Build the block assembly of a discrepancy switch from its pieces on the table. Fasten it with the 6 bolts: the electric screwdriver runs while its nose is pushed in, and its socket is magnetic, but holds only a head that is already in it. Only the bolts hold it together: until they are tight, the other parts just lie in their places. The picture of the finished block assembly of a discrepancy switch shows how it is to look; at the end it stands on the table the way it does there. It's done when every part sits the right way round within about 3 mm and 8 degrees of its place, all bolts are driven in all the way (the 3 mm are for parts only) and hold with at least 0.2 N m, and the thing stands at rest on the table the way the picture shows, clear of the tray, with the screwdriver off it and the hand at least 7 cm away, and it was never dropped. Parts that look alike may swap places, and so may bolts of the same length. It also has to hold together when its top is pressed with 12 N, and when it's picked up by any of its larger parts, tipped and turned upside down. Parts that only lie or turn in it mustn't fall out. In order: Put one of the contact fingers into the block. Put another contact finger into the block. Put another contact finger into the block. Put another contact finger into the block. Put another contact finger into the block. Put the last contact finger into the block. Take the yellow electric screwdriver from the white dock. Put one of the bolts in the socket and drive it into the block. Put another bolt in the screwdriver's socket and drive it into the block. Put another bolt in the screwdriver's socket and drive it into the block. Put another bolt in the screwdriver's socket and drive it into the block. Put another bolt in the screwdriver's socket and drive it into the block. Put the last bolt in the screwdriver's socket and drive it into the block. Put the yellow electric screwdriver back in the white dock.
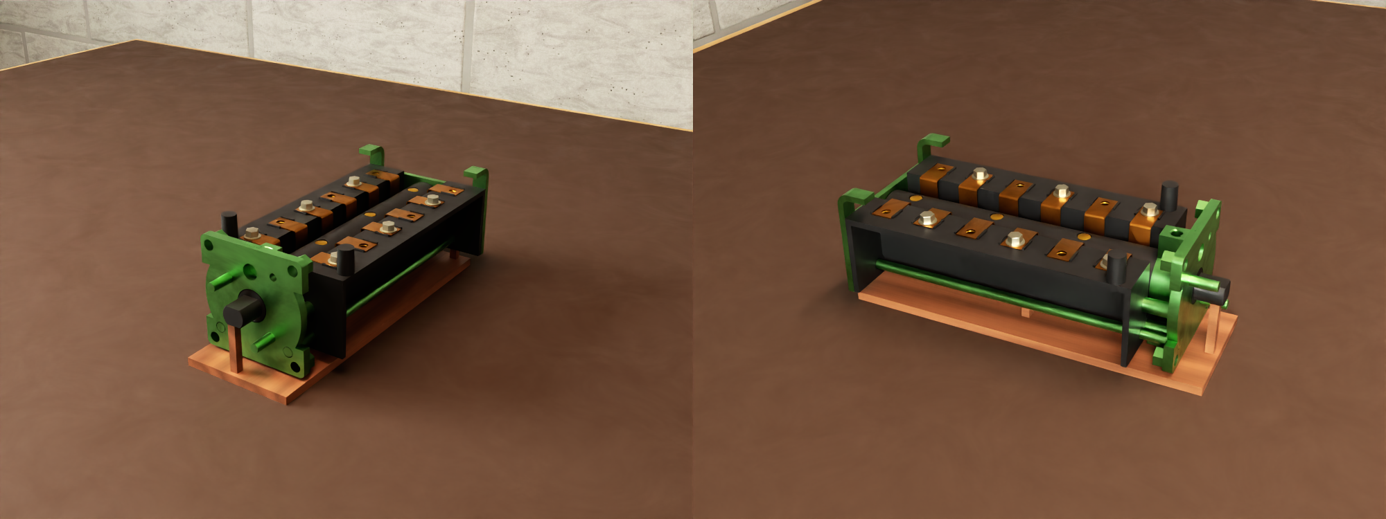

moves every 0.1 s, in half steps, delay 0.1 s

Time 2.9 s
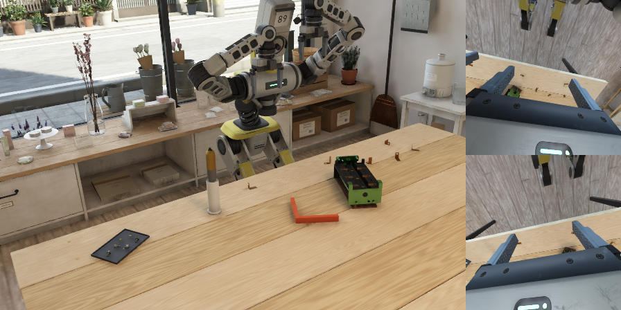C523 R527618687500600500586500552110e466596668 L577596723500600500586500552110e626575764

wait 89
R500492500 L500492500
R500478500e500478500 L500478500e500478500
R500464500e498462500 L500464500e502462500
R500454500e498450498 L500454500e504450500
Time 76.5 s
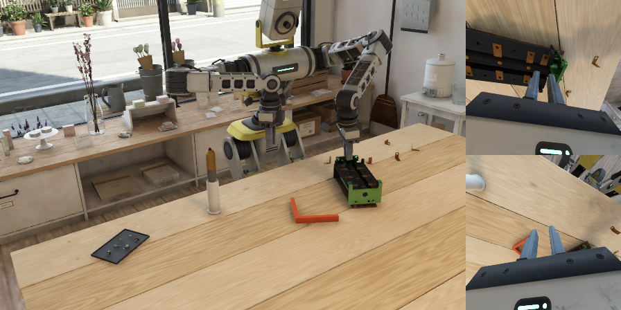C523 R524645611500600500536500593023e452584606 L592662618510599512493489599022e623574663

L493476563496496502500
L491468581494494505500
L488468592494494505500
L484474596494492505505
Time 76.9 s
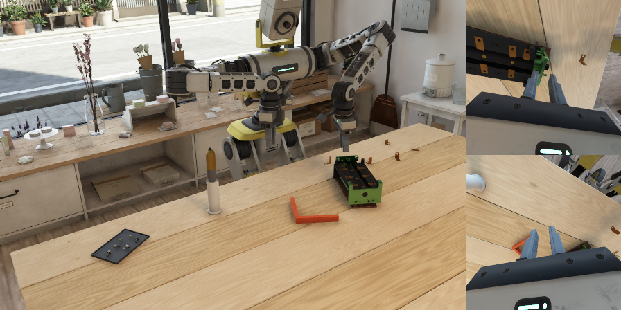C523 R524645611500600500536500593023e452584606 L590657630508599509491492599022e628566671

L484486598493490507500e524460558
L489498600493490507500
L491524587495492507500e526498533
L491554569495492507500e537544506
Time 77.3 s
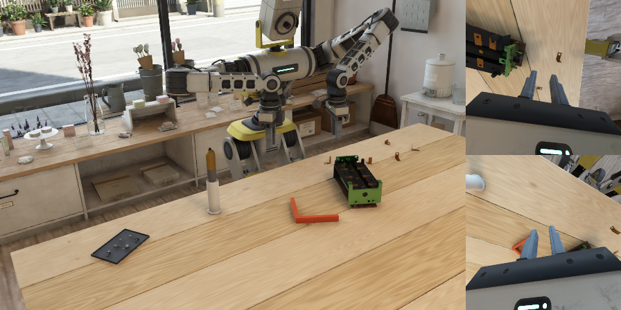C523 R524645611500600500536500593023e452585606 L588654649504600504486497599027e634557683

L493568543496494504500e537570486
L496564519e526572479
Re498494502 L498552504498500500500e518564484
L500538500
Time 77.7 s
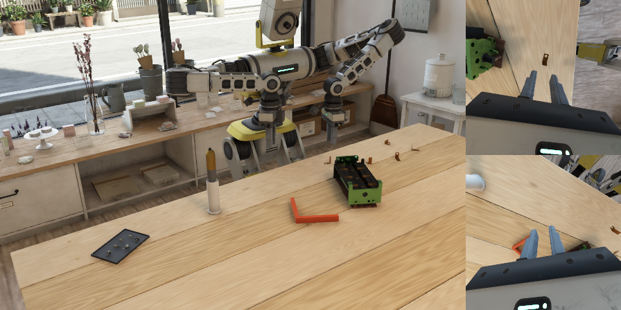C523 R524645611500600500536500593023e452585606 L586667662500600500481500598027e641569682

L502522500
hold
hold
hold
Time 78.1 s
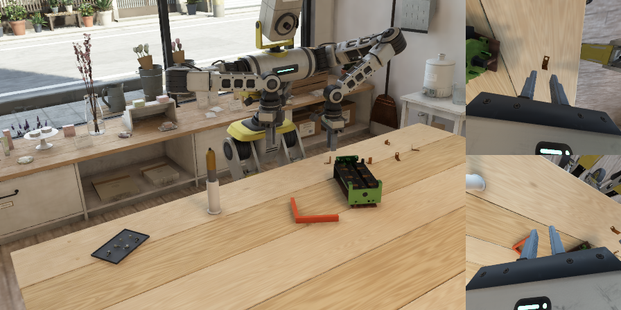C523 R524645611500600500536500593023e452584607 L586672662500600500481501598027e642575680

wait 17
L498506500e504512498
L494522501500502502500e507536491
L494536501e507550487
L496540500500502500500
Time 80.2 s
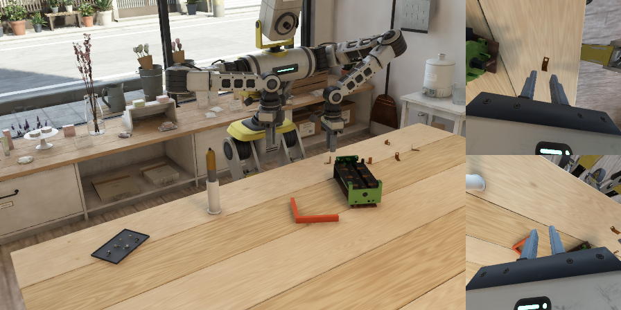C523 R524644611500600500536501593023e452583606 L586673662500600499481501598027e643578679

L496536500
L496526502e502530496
L498516502
hold
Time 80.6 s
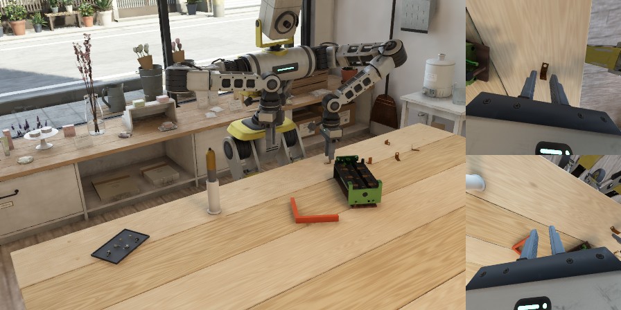C523 R524645611500600500536500593023e453583606 L585682662500600500483500598027e643587677

hold
L500500498500500500473
hold
L500500500
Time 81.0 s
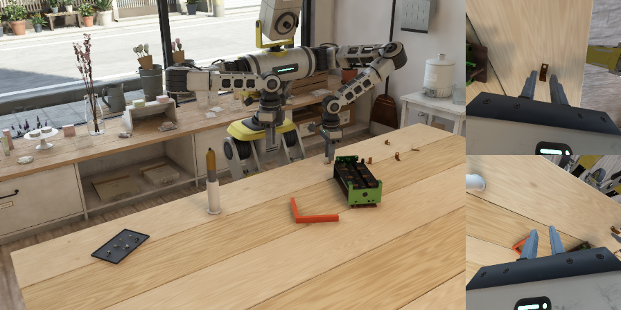C523 R524644611500600500536501593023e452583606 L585682662500600500482500598013e643588677

hold
hold
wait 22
R508502501505506493500 L500490500
R521506504511518487500 L500470502
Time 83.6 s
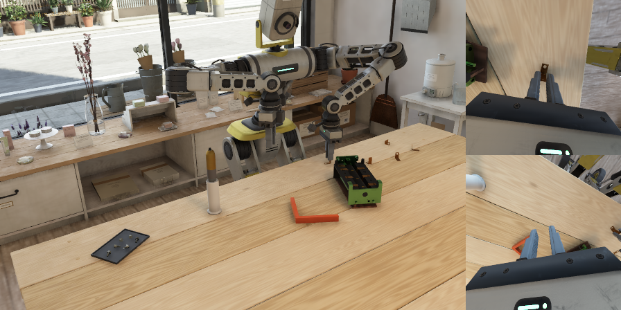C523 R524645611500600500537500593023e453583606 L585682662500600500482500598013e643588677

R531510507520530478500 L496452496493502509500
R539510508529540469500 L493440487480504524500
R541508508537544466500 L489438475470506537500
R539504508543546467500 L486440465461508548500
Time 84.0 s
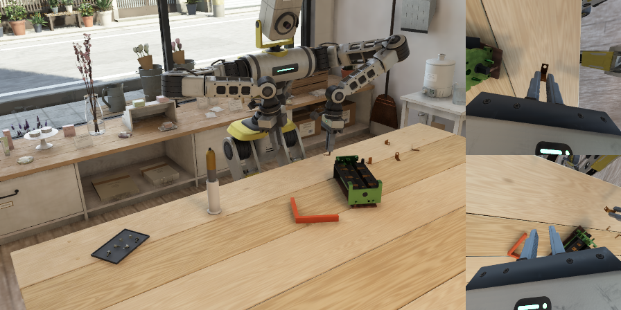C523 R531646612521597515556476579023e449587608 L584671660488599490484508598013e648583685

R537502506547546471500 L486446459453510553500e556548643
R533502507549544473500 L487450457451508553500
R529502507550538475500 L487454457453506551500
R527502505548534479500 L484458460455506547500e507544570
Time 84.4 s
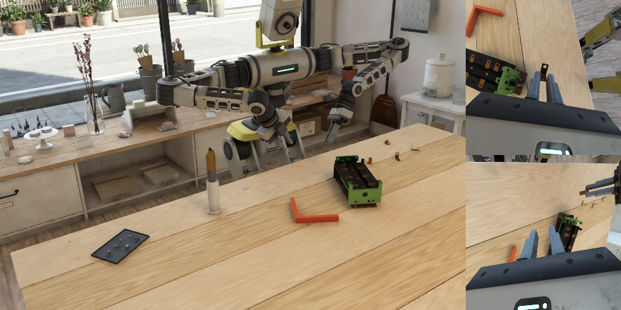C523 R539647614549580535568440543023e443594611 L581660652451578461482534592013e659590713

R525500505546528483500 L484464465460506542500e503540544
R519498504537520486500 L489472471467504532500
R514500502527514491500 L493480475474500523500
R512500503525512493500 L491484477478500520500
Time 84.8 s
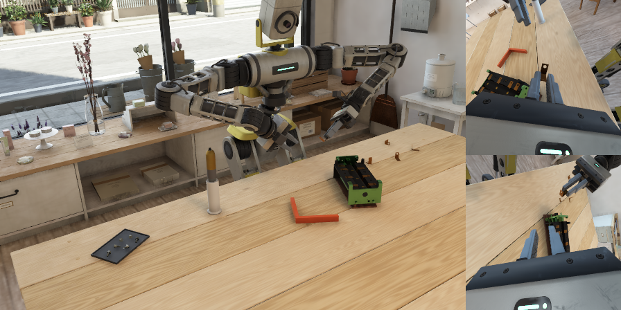C523 R543647615564562546565425511023e442598612 L578653645432551447474550582013e660597723

R512498503523510493500 L492484479480502518500
R513498505525510491500 L492484481480502518500
R513500505527510491500 L486482479478502520500
R513498505531510493500 L483482476474502523500
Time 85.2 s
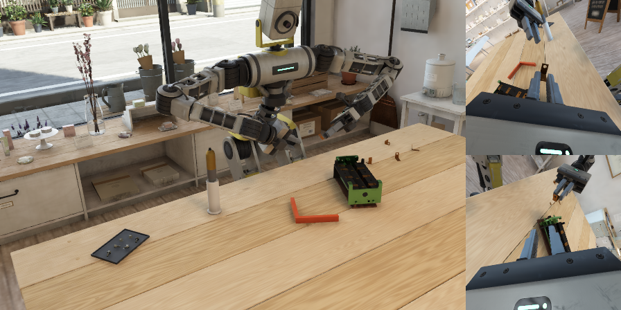C523 R546647615571549551561421491023e442601612 L576650640426533441466557575013e659612728

R515496504533510492500 L483484474474502523500
R517498506535510492500 L483484472476500523500
R523498510545510491500 L473484469482498518500
R530496513555508488500 L464488466487498513500
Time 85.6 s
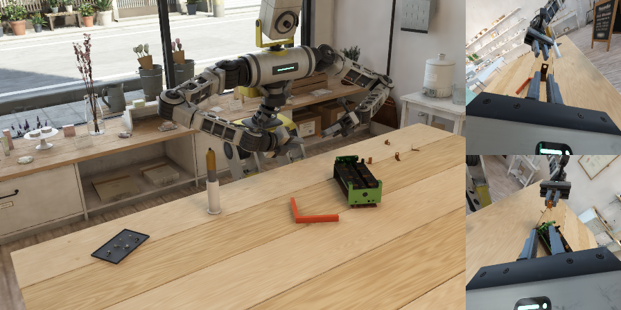C523 R550646617578528555554424463023e444605611 L572646634422506438455564563013e652631730

R534498518545506491500 L465494470493500507500
R535500522530504495500e527524487 L472498479
R533500523514502497500 L485500490
R528502517
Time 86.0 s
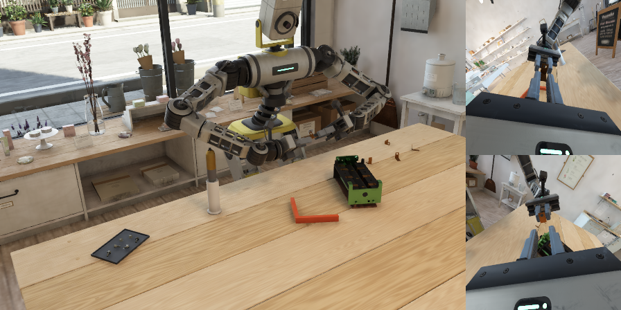C523 R557646621581507558548435440023e449612609 L565644628422500438452564560013e647639724

R515500510
R504500504500500500500 L500500502
hold
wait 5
R504502502
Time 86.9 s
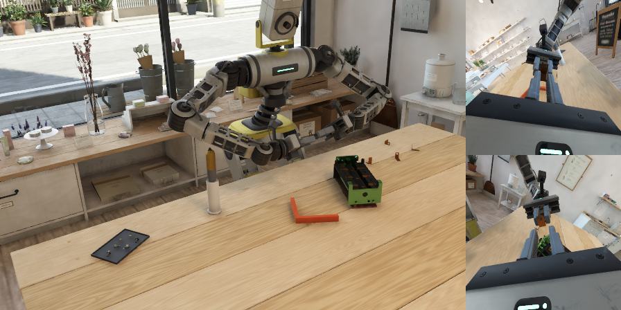C523 R560646622582506558547436440023e452614608 L565644628422500438453564560013e647639723

R513502507
R517502508
R513502509
R507500505
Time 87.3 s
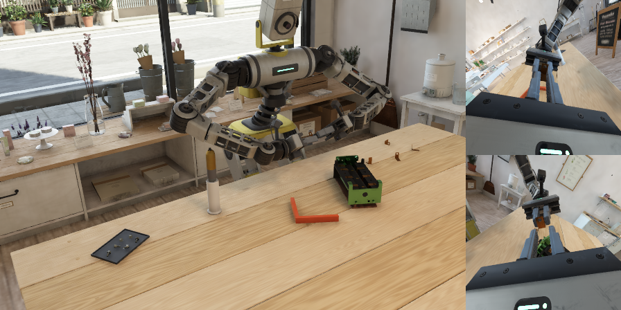C523 R563647624581506558547436440023e453615607 L565644628422500438453564560013e647639723

hold
R502500500
hold
R500500500
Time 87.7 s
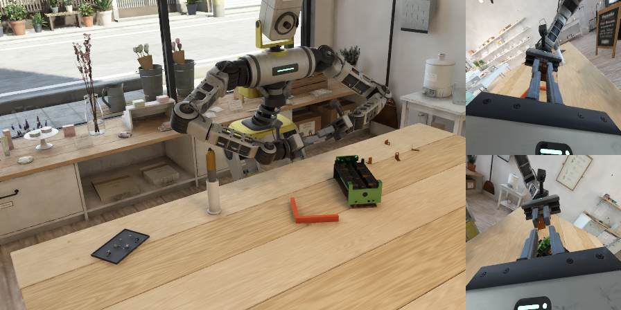C523 R563647624582506558547435440023e454615607 L565644628422500438453564560013e647639723

hold
hold
hold
R500500500500502500477
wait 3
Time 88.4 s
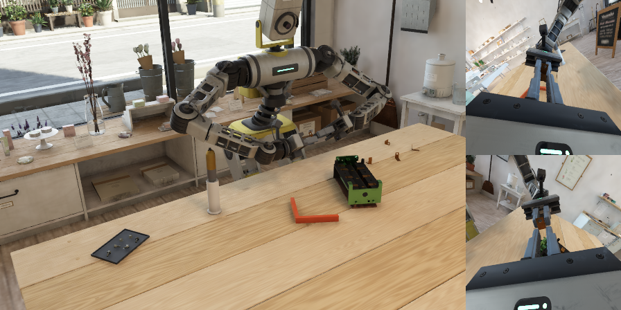C523 R563647624582506557547436439013e453615607 L565644628422500438453564560013e647639723

hold
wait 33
L500500500500500500515
L500500500500500500511
hold
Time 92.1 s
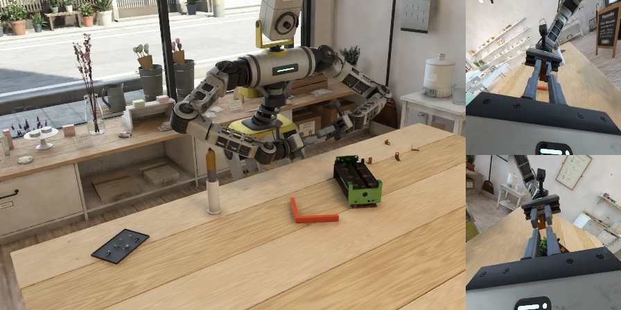C523 R563647624582506557547435440013e454615607 L565644628422500438453564560028e647639723

hold
L507500505
L520500516
R494500497 L535502528500500496500
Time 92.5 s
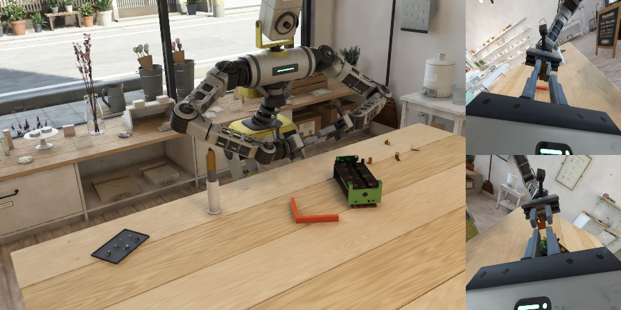C523 R563647624582506557547436440013e454615607 L566644629422500438453564560024e647639724

R480498486 L546504535500500486500
R473498475501500508500 L552504537499502470504
R478500468503500532500 L560506536499506450500
R494502466506500552500e510438483 L568508535497510436497
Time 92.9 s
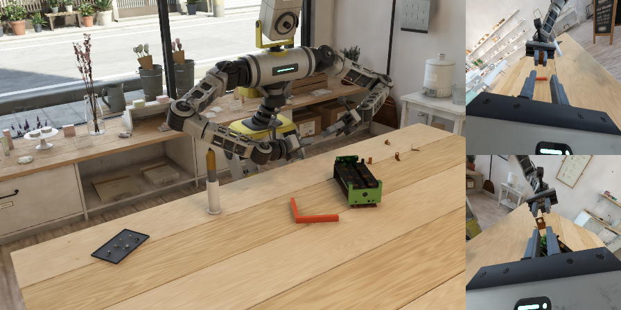C523 R560646621582508557548437439013e451613608 L575645636422509438461570560028e652631733

R519502468507504564500 L572510531499514432500
R537502472507510570500 L569514527501518432500
R546502477505514570500 L569520525503522431500
R552502480503518568500e596402474 L567520525503526433500
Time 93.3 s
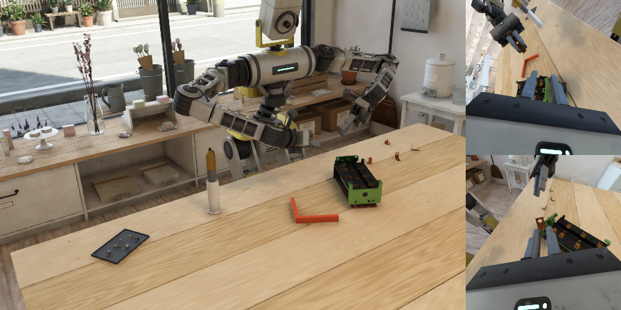C523 R564647614571544555569471434013e458599602 L592648643432550447511579560025e658610737

R556504482501524566500 L563520523505528437500e507478489
R560506479497528567500 L561520524510532439504
R560506479495530565500e632416512 L559518522512536438500
R560508481491534563500e629444518 L558522520514540442497
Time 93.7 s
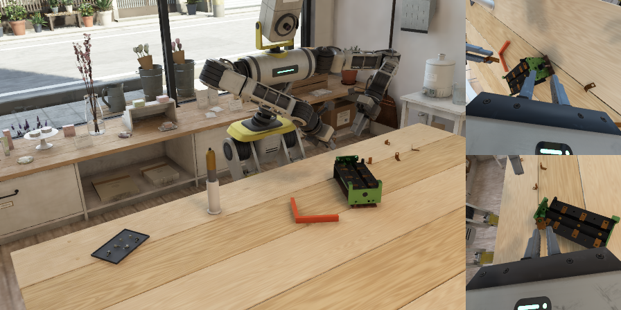C523 R576648609549575544562505422013e482578599 L606652648454581463559559555029e659605736

R559510486488536560500e624468527 L556528520518542446500
R559514488486538556500e627484537 L552534521523544447500
R557522486482540554500e627506543 L548540517525544451500
R551528485479538550500e617530542 L537546512524540459500
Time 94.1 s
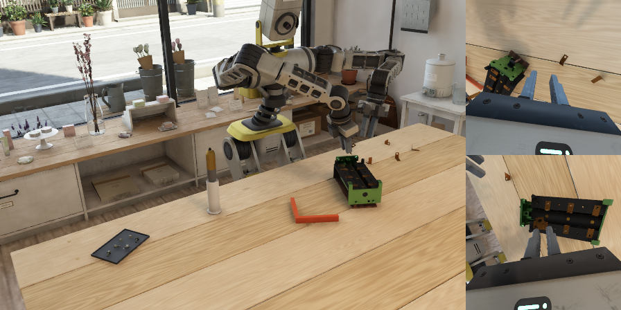C523 R589650606521594527533519407013e510570605 L618658653483597486591521536027e660604726

R537538488479536545500e597546538 L523556510519530472500
R521540492481528532500e569548527 L511556507512518483500
R510540497490514517500 L504546504
R502532498496506504500 L500530500
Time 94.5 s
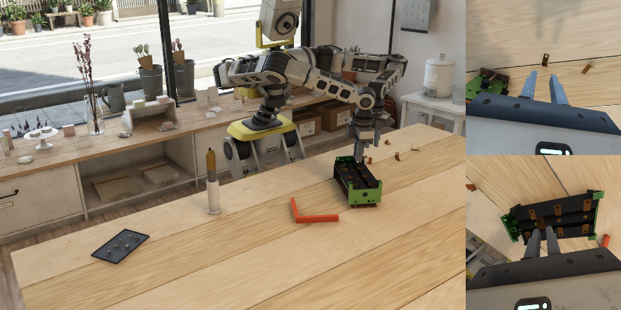C523 R596658604496599511506511401013e531579612 L622670654500600500598500519027e659607716

hold
R500504500
hold
hold
hold
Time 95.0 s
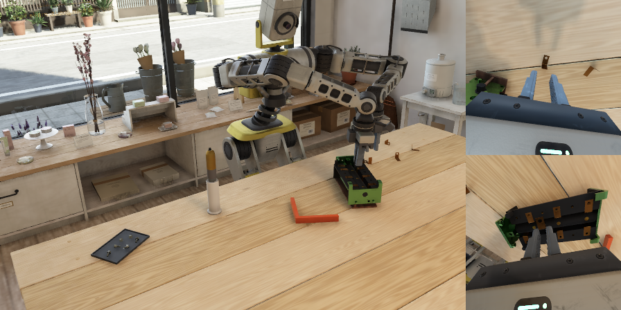C523 R596661603496599510504511401013e533581613 L622672654500600500598500519027e659608716

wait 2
R500506500500500496500
R502512500501500494500
R502516500
R502520502
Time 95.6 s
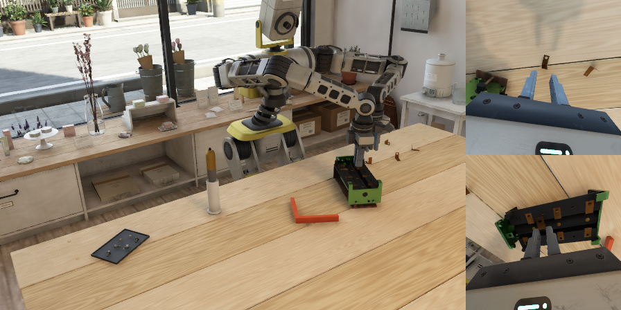C523 R596663603498599511504511401013e532582612 L622672654500600500598500520027e659608716

R500524504
R500526504
R502522502498500502500e506522499
R502514498499500506500
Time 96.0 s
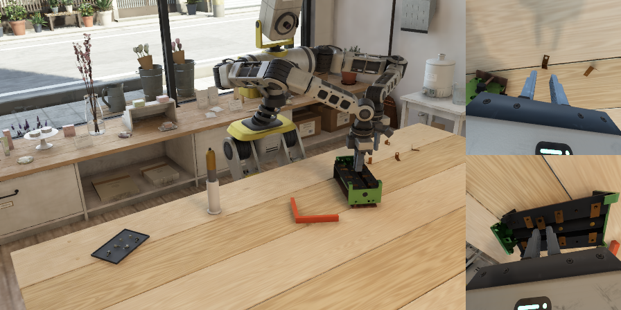C523 R597667604499599511504511401013e533585612 L622672654500600500598500520027e659608716

R502510500499500510500
R500506502499498510500e517524512
R500504502501498508500
R500502498
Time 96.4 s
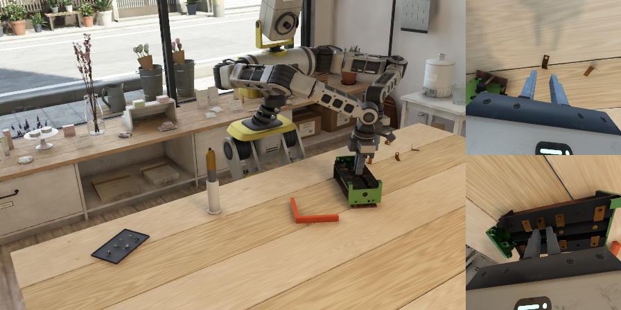C523 R597670604492599510504511401013e536590614 L622672654500600500598500520027e659609716

Re495508492
R500502496e493510491
hold
L500502498
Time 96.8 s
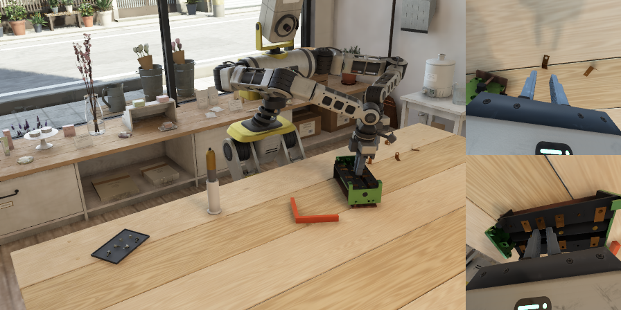C523 R597670604491599511505511401013e536592613 L622672654500600500598500520027e659609716

hold
hold
hold
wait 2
R500502502500500500514
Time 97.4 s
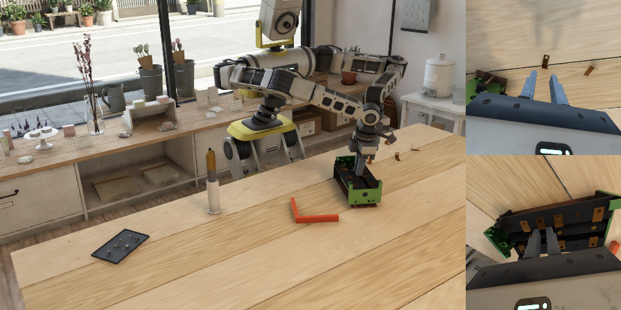C523 R597670603491599511504511401013e536592613 L622672654500600500598500520027e659608716

R500502502500500500506
hold
hold
R500496498
R498492498
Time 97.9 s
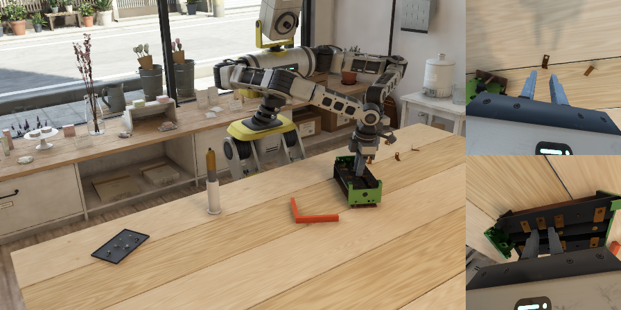C523 R597671604491599511504511401019e536593613 L622672654500600500598500520027e659608716

R500484498
R500476502
R502472500
R502470498
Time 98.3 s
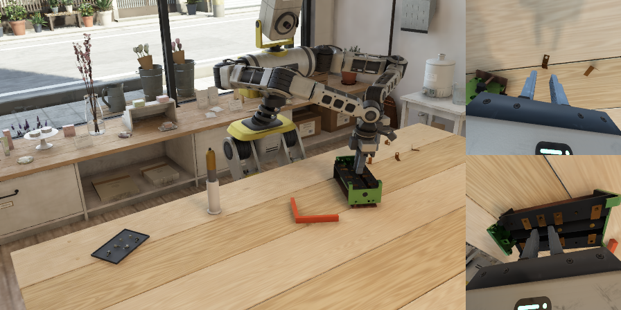C523 R597668603491599511504511401019e535591613 L622672654500600500598500520027e659608716

R500476498
hold
hold
hold
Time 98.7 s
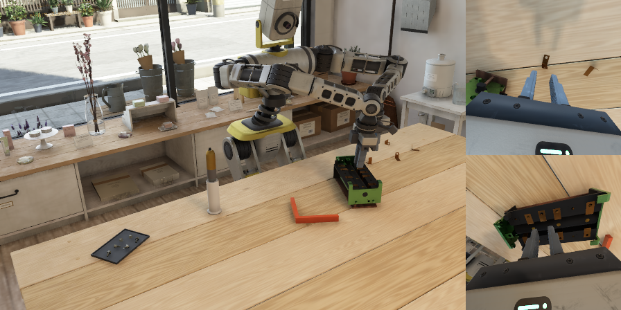C523 R597663603491599511504511401019e534588613 L622672654500600500598500520027e659608716

hold
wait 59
L500508504500502500500
L501522510500504500500
L501534514500504500500
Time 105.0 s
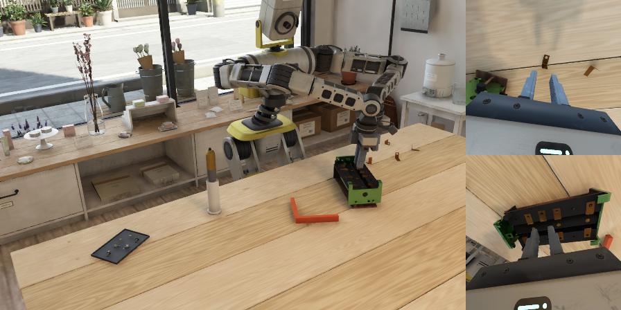C523 R597663603491599511504511401019e534588613 L622673654500600500598500519027e659608716

L501540508
L500538502
L500530500
L500518502
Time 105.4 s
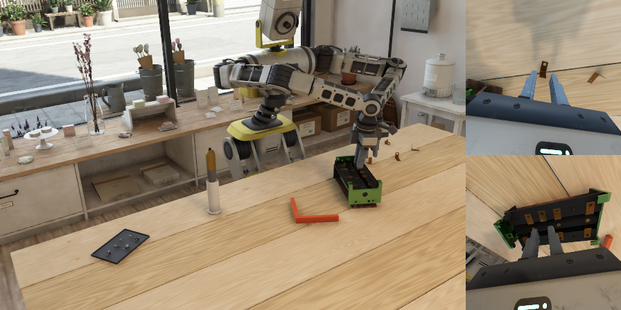C523 R597663603491599511504511401019e534588613 L623681656500600500599500517027e659611717

hold
hold
L500498498500500500473
hold
